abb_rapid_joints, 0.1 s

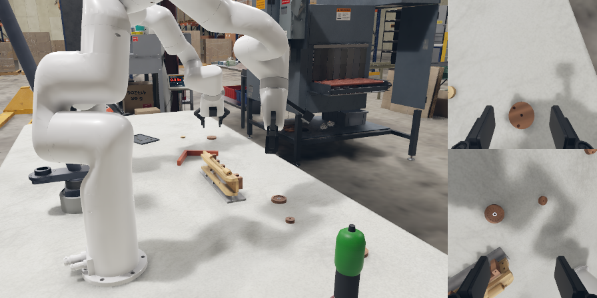R joints 61 19 -38 108 -1 74 49, 489 -169 919, -18 -31 -93, -42 -84 36, 74. L joints 15 23 -32 125 -36 25 94, 559 530 834, 12 48 -87, 97 -24 0, 64. Camera 37 -1019 1201, 34 90 -29, 94 -35 -1
T_ROB_R: MoveAbsJ [60.6,19.1,-38.3,108.1,-0.9,73.6,49.2], vmax, fine, tool0;
T_ROB_R: g_MoveTo 74.5;
T_ROB_L: MoveAbsJ [14.7,23.1,-32.1,125.0,-35.7,24.6,93.6], vmax, fine, tool0;
T_ROB_L: g_MoveTo 64.4;

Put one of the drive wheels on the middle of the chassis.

T_ROB_R: MoveAbsJ [63.9,22.8,-42.6,107.1,1.4,73.4,64.6], vmax, fine, tool0;
T_ROB_R: g_MoveTo 69.5;
T_ROB_L: MoveAbsJ [14.7,23.2,-32.1,125.0,-35.7,24.5,93.6], vmax, fine, tool0;
